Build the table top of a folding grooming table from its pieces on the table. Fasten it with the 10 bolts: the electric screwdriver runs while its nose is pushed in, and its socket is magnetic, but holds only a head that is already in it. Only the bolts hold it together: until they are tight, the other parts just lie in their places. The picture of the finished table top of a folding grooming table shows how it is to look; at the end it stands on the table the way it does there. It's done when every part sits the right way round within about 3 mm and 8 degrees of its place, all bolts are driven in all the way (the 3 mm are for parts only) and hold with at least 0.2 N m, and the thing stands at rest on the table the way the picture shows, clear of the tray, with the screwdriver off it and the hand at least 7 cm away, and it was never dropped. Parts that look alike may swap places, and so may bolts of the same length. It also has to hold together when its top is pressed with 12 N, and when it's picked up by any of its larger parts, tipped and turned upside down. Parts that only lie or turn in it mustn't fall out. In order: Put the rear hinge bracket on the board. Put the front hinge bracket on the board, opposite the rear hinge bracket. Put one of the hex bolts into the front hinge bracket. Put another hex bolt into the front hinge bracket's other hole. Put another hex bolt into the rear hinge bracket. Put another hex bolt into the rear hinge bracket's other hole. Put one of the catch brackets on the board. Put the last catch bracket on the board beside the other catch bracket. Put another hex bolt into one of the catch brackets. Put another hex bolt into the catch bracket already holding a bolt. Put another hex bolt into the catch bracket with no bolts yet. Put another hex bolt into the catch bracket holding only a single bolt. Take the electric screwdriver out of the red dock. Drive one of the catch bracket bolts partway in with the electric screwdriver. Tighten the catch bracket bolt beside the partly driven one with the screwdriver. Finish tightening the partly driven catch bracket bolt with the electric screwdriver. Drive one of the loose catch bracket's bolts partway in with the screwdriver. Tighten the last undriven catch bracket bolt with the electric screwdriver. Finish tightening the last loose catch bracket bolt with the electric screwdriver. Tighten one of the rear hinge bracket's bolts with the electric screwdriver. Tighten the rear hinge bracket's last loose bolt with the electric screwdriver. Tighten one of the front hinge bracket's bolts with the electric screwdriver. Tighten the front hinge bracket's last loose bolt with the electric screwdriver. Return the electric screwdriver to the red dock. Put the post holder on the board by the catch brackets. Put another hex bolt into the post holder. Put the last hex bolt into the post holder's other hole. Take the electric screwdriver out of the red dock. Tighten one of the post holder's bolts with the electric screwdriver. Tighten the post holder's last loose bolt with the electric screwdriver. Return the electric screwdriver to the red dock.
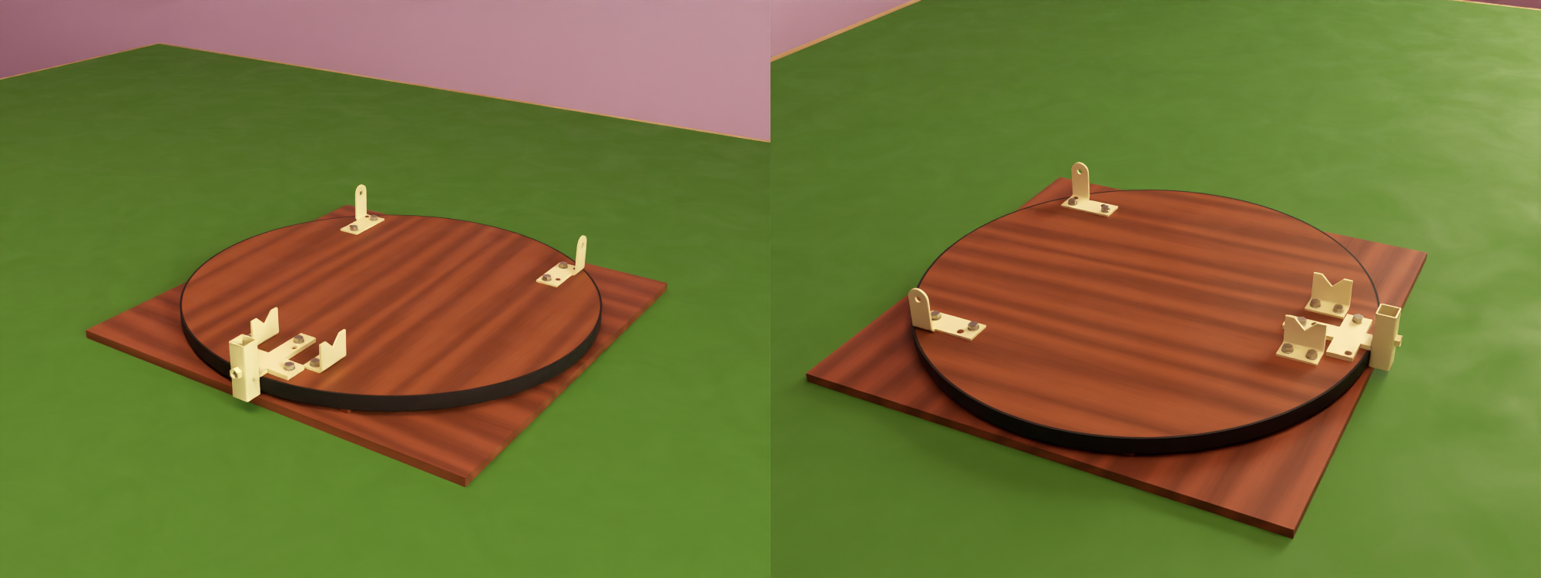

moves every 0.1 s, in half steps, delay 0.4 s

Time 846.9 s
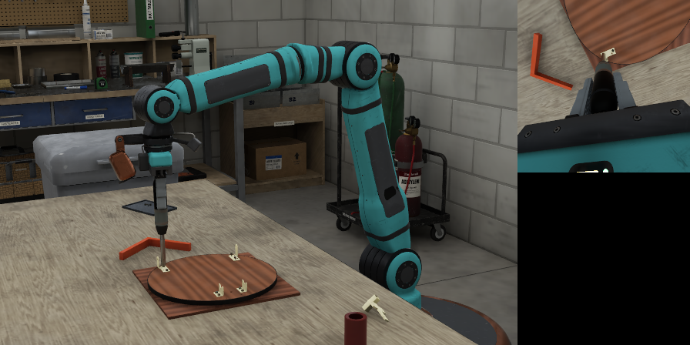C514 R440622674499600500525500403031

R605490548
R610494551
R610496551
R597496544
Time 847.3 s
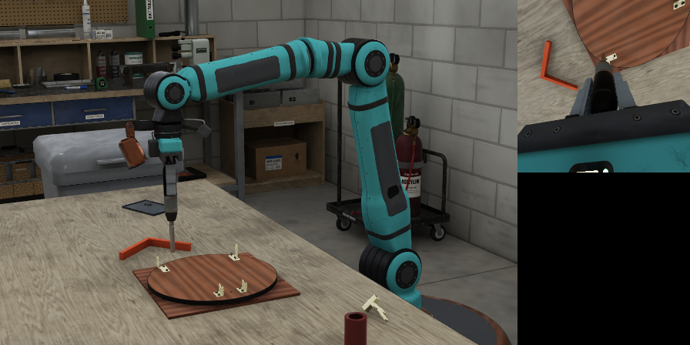C514 R448615677499600500524500403031

R582498539
R562506529
R543514521
R524512511
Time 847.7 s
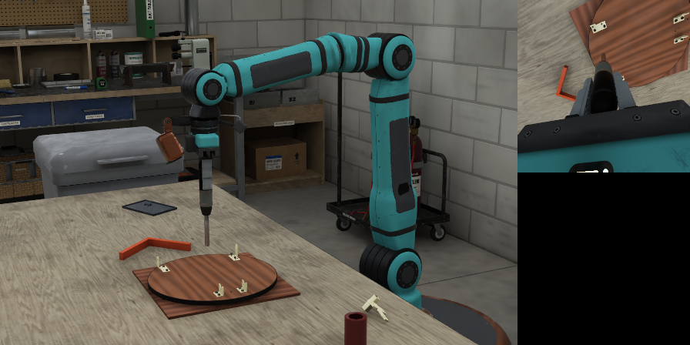C514 R468614686499600499525500403031

R511504506
hold
hold
hold
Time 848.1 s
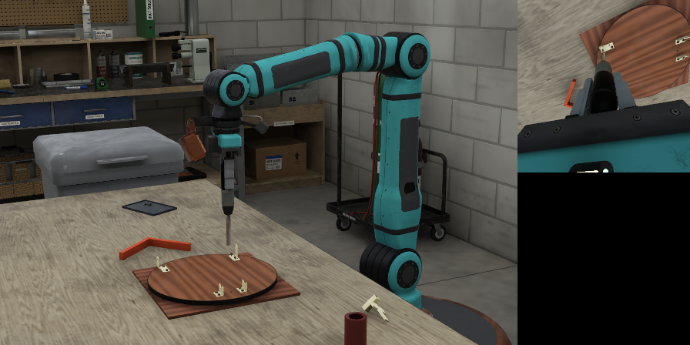C514 R478616690499600499525500403031

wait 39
R502498500
R502502500
R502506500
R502508500
R502508500
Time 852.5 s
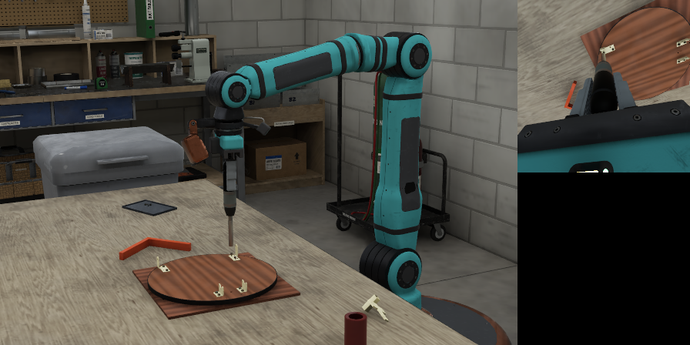C514 R479617691499600500525500403031

R502508500
R502506500
R502506500
R504504501
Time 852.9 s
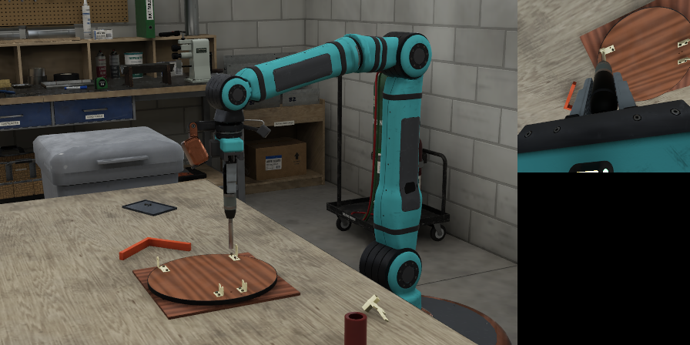C514 R479619691499600500525500403031

R504504501
R504502501
R502502502
R502502502
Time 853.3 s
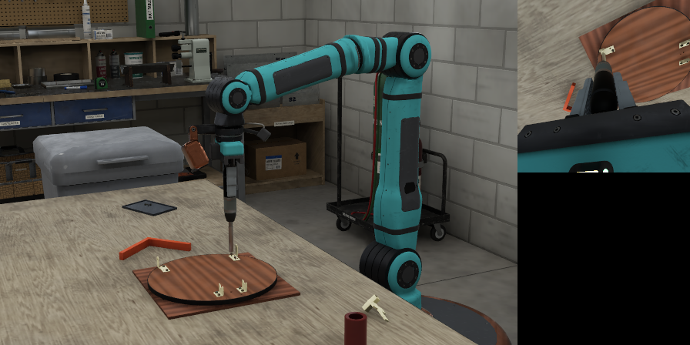C514 R479621691499600500525500403031

R500504500
R500506500
R500508500
R500508502
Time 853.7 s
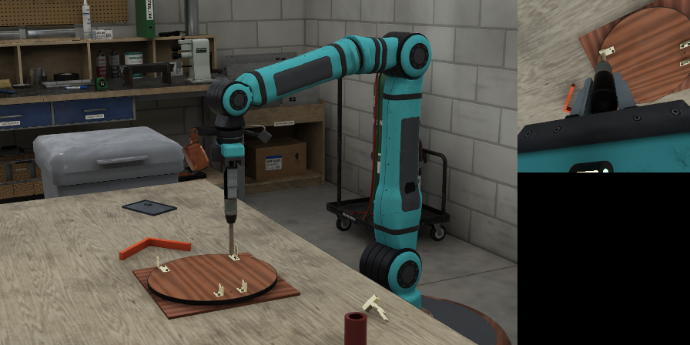C514 R479622691499600499525500403031

R502508502
R502508500
R502506500
R502506500
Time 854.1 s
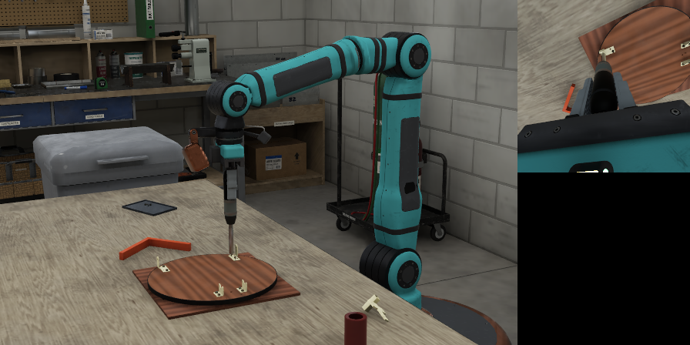C514 R479622691499600500525500403031

hold
hold
R500506502
hold
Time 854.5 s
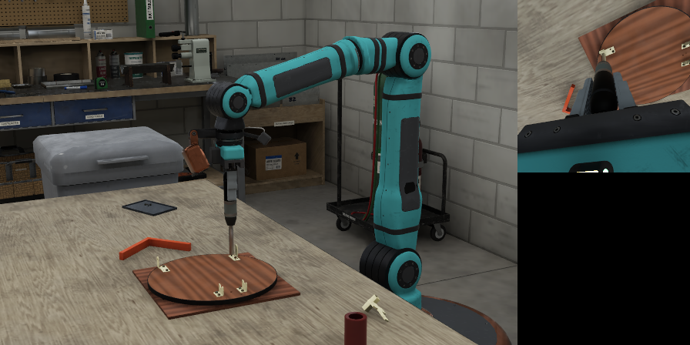C514 R479623691499600500525500403031

hold
hold
hold
hold
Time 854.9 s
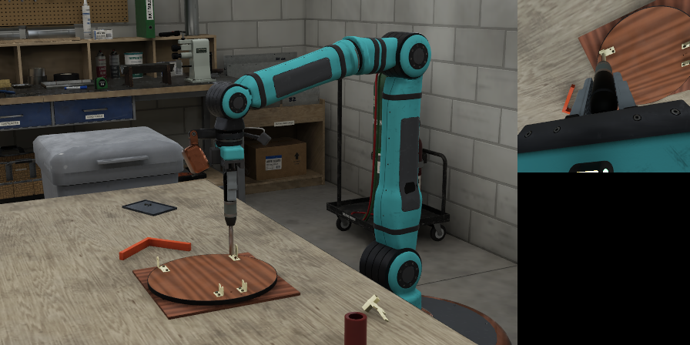C514 R479623691499600500525500403031

hold
R502506502
hold
hold
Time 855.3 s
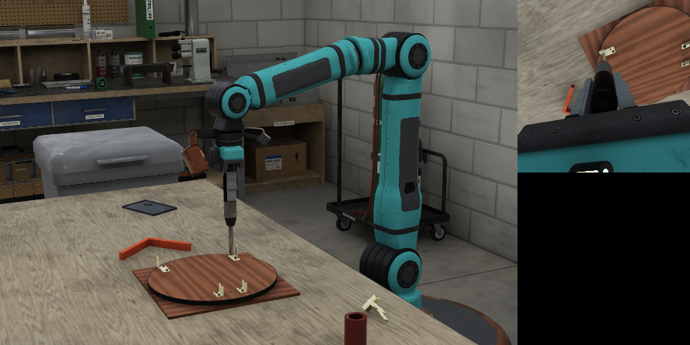C514 R479623691500600499525500403031

hold
R502506500
hold
hold
